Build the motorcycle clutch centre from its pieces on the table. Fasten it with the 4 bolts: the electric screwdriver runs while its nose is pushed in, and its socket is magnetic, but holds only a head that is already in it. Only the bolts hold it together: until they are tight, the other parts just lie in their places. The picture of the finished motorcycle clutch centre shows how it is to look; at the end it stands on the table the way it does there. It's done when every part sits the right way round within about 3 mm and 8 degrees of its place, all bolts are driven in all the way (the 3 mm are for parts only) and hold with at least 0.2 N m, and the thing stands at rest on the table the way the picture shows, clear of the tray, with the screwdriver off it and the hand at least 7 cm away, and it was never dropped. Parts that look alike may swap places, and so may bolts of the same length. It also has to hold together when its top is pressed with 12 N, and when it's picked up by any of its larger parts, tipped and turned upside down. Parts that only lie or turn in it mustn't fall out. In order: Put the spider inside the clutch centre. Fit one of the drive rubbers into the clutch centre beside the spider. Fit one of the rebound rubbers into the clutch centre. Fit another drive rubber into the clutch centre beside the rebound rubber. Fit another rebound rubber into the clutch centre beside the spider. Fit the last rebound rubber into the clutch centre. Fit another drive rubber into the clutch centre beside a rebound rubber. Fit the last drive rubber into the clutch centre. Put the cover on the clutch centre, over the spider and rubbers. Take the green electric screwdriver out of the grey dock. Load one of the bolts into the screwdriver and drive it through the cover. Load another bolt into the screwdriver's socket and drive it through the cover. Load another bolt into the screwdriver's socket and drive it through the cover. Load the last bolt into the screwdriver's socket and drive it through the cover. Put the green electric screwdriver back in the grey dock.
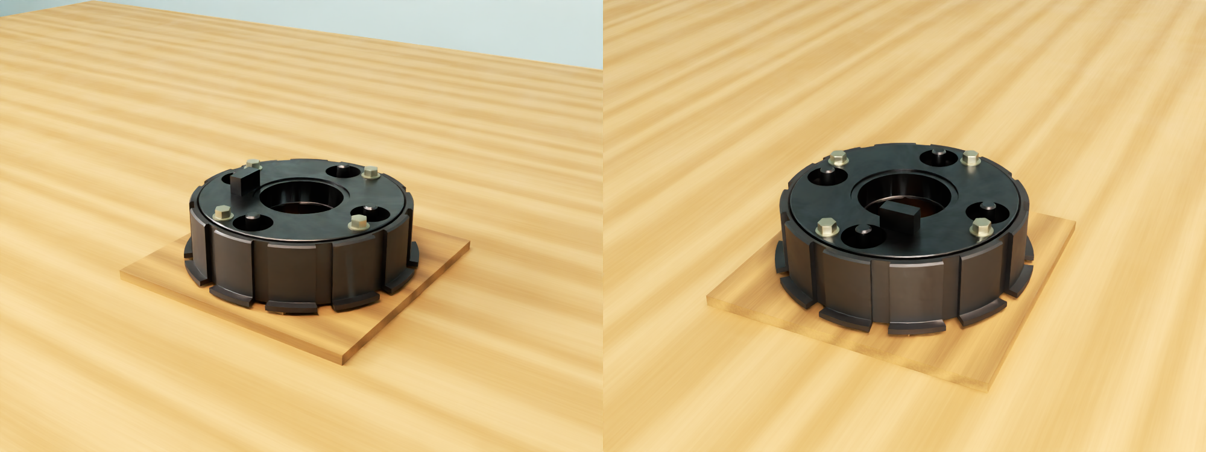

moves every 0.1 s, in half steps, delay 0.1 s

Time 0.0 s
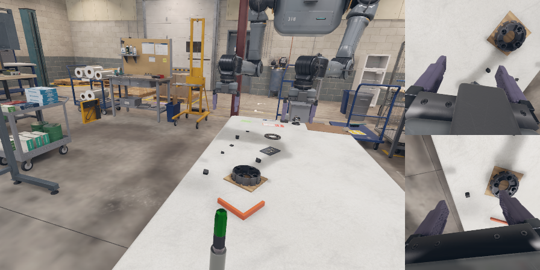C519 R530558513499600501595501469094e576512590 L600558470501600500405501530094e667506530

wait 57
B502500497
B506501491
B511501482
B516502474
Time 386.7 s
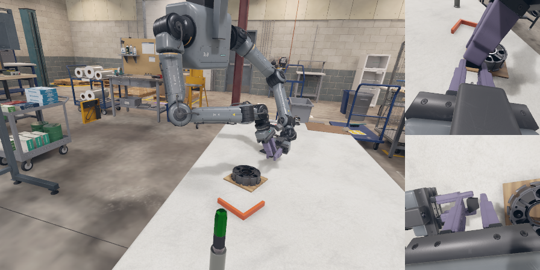C519 R588605494543590498437528427029e479556475 L588612495440528425422501563025e612526593

hold
hold
R500500500500500500482
hold
hold
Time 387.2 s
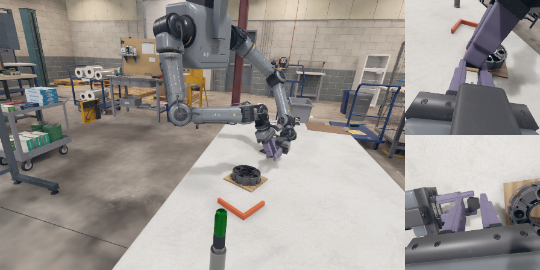C519 R588605494543590497437528427029e479556475 L588612495440528425422501563025e612526593

hold
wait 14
L499500498500500500515
L499500498500500500512
hold
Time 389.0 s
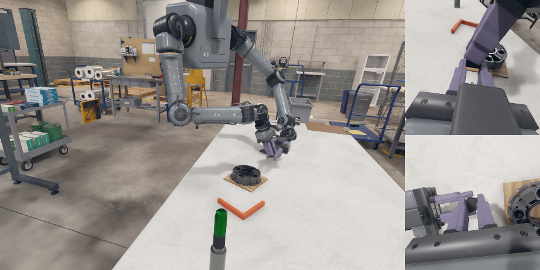C519 R588605494542591497437527427020e479556475 L588612495440528425422501563025e612526593

hold
hold
hold
hold
L503500503
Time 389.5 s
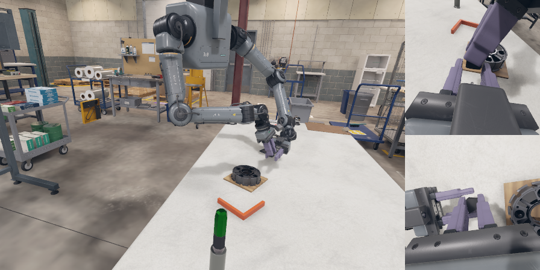C519 R589605494543590498437528427020e479556475 L588612495440528425422501563037e612527593

L504498507
R500498498 L509494513
R500494498 L514492518
R499488498 L519492523
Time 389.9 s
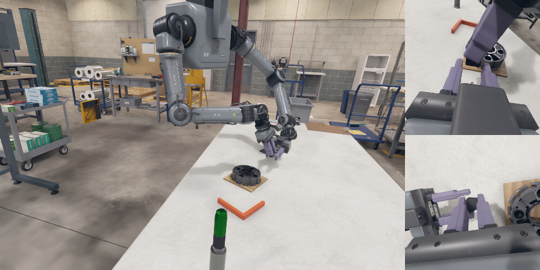C519 R589604494543590497437528427020e479556475 L590611497440528425422501563037e613525595

R495482497 L523490526
R487480495498496501500 L520490527
R481482493496492501500 L517490525
R471488491493486503500 L512494517
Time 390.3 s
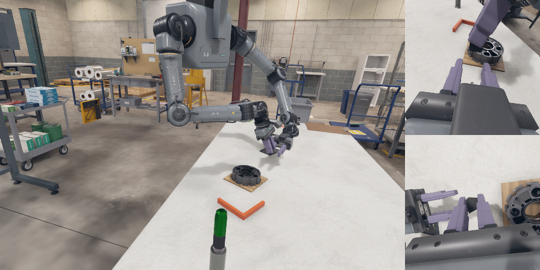C519 R586600493543590497439526425020e477556476 L594609503440528425422501563037e614522600

R463496493491482504500 L510496511
R454504493488478505500 L505498505
R446514495486472505500
R441520496486470505500 L500500500
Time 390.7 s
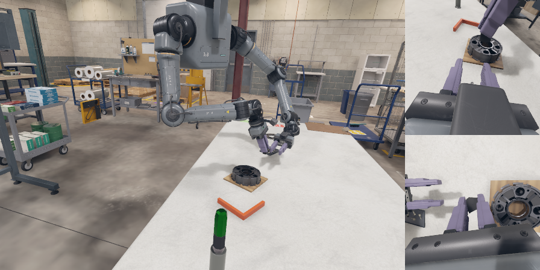C519 R576601491540592497452518414020e470556473 L596608505440528425422501563037e615522601

R442520494486470507500
R448520496488470507500
R453520497488474505500
R462522497491478504500e474488471
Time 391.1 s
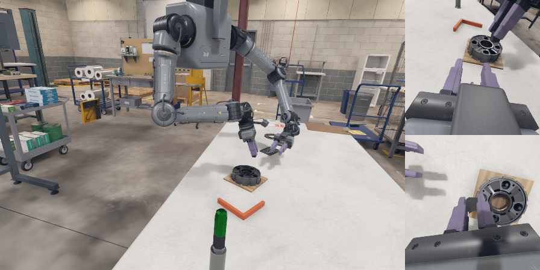C519 R566605490537593496470508405020e464555468 L596608505440528425422501563037e615522601

R470520497493484503500
R482522500498490501500
R490524498498494501500
R496524499
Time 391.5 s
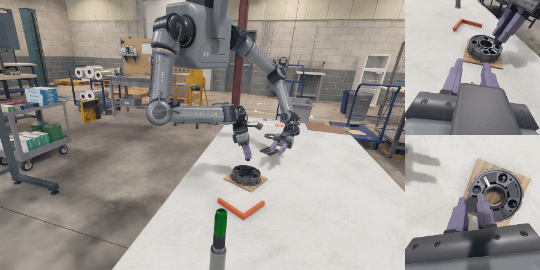C519 R560610490536593496481503402020e460552461 L596608504440528425422501563037e615522600

R500522500
R500520500
R500516500
R500512498
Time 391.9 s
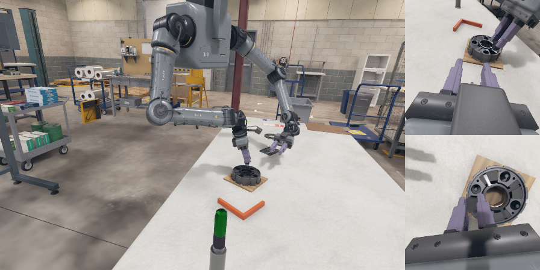C519 R560615490536593496481503402020e461551458 L596608504440528425422501563037e615522600

R500508500
R498504500
hold
R500500500
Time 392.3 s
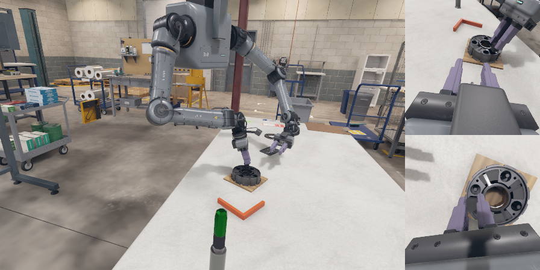C519 R560616490536593496481503402020e461550457 L595608504440528425422501563037e615522600

hold
hold
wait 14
R500502500497500505500
R500504500495500511500
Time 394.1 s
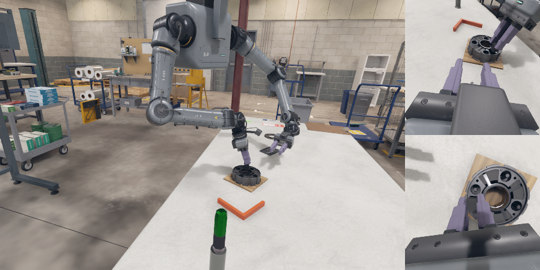C519 R560616490534594495481501402020e462551458 L595608504440528425422501563037e615522600

R502506500491500519500
R500508500491502522500
R500508500492502517500
R498508500496500509500
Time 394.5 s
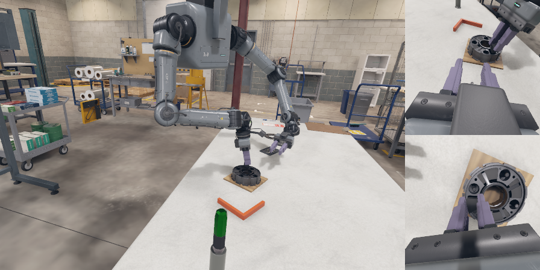C519 R560618490521597489480493402020e467555468 L596608505440528425422501563037e615522600

R501506496
R500506498500500502500
R504504501
R505504503
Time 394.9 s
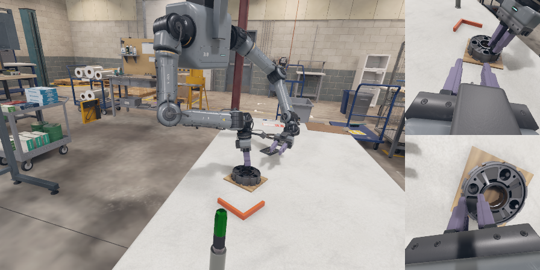C519 R560619490519597488481492402020e469555469 L596608504440528425422501563037e615522600

R505502503500500498500
R503500503501500496500
R503502503505500489500
R502504500509500481500
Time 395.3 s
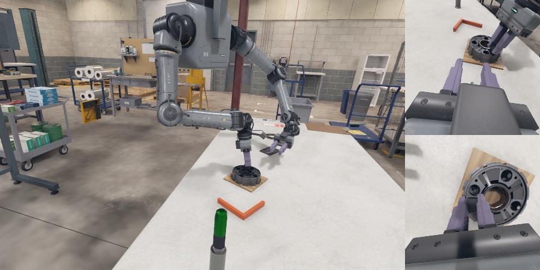C519 R560619490521597488480493402020e469554467 L595608504440528425422501563037e615522600

R500504500511500480500
R500504500510498484500
R500504500505500489500
R500504502501500494500
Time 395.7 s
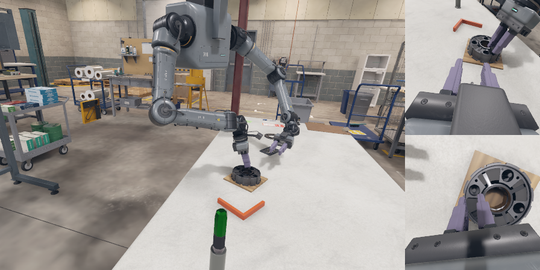C519 R560620489534594495480502402020e464550456 L595608504440528425422501563037e615522600

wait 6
R500500500500500500515
R500500500500500500506
hold
hold
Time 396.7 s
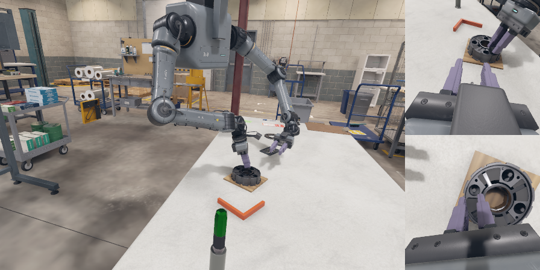C519 R560621489535594495480502402020e464549455 L596608504440528425422501563037e615522600

hold
hold
hold
R502500500501500504500
R501498502502500511500
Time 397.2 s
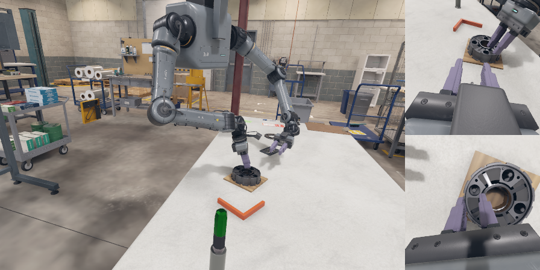C519 R560621489535594495480502402026e464550456 L595608504440528425422501563037e615522600

R500496502504500517500
R498494500504500526500
R498494500505500530500
R498494500505502530500e555528630
